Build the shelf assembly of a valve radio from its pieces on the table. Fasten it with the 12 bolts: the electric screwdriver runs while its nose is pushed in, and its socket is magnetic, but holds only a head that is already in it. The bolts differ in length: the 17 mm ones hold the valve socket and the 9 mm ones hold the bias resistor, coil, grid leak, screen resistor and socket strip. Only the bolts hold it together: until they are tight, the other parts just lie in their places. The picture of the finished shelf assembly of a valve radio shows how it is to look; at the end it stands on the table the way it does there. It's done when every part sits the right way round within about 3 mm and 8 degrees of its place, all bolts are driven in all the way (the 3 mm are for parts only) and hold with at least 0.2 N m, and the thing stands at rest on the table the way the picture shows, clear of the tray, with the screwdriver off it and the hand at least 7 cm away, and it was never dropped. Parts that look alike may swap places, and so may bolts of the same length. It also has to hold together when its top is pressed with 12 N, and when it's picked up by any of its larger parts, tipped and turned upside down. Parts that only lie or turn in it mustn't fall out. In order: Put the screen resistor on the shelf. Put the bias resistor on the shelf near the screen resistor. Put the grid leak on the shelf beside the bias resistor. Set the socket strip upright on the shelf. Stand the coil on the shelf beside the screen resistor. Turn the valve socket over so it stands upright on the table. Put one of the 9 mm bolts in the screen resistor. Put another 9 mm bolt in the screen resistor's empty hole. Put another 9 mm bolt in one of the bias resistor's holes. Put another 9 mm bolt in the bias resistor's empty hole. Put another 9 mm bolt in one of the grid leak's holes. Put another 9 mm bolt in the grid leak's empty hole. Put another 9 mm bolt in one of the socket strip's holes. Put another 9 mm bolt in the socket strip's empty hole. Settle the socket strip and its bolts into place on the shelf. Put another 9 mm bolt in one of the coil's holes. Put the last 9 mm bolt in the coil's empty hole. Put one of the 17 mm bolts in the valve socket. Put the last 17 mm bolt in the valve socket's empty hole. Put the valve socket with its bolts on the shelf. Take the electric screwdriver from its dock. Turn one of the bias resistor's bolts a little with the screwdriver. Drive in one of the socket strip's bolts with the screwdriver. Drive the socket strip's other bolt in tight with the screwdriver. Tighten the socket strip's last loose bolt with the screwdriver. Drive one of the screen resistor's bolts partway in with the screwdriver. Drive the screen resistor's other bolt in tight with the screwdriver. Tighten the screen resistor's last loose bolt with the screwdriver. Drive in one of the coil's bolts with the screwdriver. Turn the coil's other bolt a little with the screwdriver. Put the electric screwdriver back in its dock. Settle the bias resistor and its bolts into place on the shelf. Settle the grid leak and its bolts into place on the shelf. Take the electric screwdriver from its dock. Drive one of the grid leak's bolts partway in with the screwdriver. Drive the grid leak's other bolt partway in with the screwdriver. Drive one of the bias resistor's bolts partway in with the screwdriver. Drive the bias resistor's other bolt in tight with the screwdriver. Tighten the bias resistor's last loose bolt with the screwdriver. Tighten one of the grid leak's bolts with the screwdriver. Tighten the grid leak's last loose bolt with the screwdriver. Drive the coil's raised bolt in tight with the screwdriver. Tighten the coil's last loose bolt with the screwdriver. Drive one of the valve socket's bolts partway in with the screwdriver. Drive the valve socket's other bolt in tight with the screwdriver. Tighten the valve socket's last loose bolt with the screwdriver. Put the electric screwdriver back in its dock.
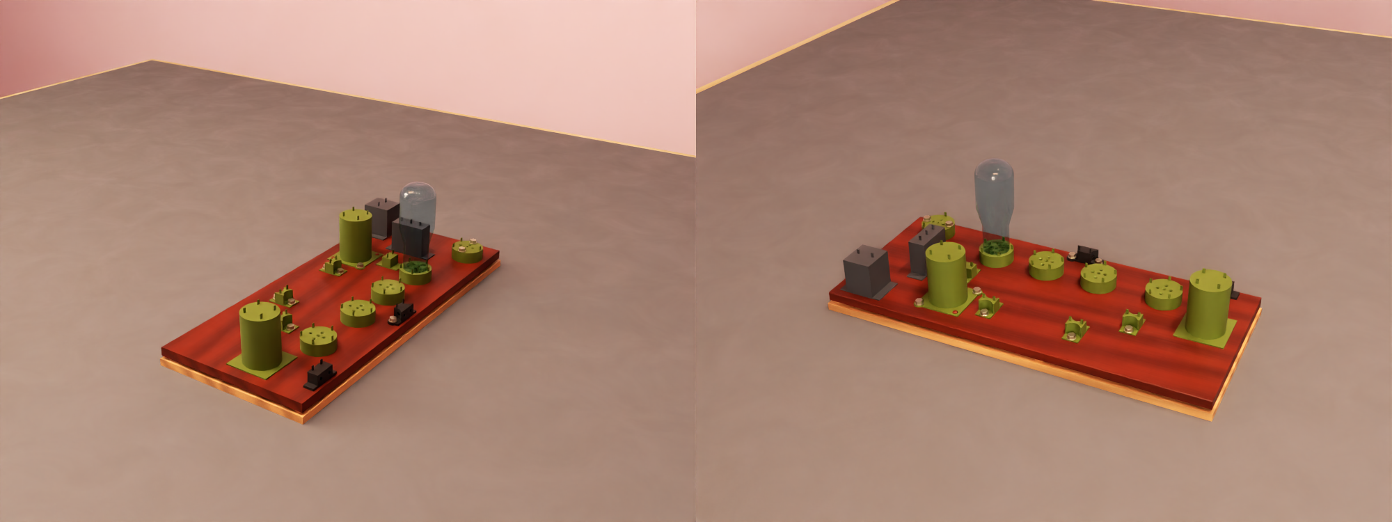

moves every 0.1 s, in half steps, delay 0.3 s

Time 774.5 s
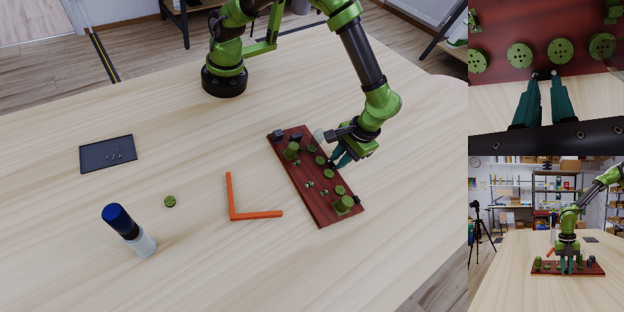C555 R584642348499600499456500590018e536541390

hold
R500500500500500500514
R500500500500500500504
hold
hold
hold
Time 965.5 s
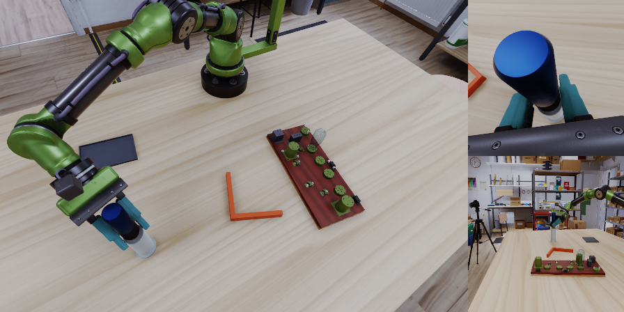C555 R464617283561565454439501421037e474558369

hold
hold
hold
hold
hold
hold
Re488496507
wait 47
R500496500
R500484500
R502464499
R502442499
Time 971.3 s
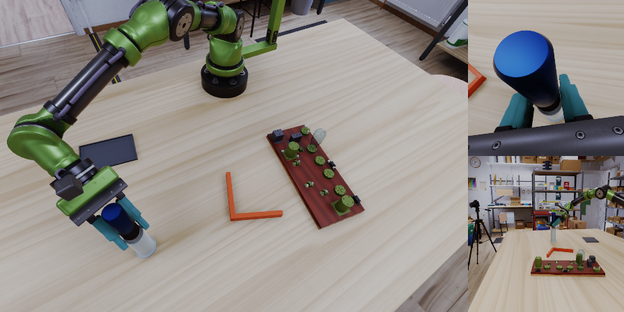C555 R464617283561565454439501421037e473558370

R502426499
R497414499
R501404502
R515408507500498500500
R535420515500496500500
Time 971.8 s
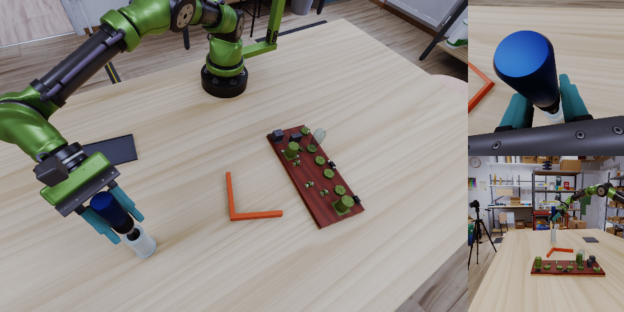C555 R464603283560565454439501421037e474554372

R562444526500492500500
R577464533500490500500
R589476538500490500500
R590484540500490500500
R591488537502488499500
